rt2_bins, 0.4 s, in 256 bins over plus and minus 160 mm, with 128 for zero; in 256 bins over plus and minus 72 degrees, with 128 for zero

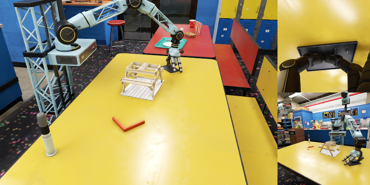R 754 403 8, -13 -11 -99, 48 -88 4, 0, tips 0 -13 158, 30 124 158, 0 10 160, -30 124 158. Base. Camera 729 -1325 729, -13 86 -49, 99 14 -1

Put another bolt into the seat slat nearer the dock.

0 128 128 138 128 128 128 255 128 128 128 128 127 129 128 128 128 128 127 129 128 128 128
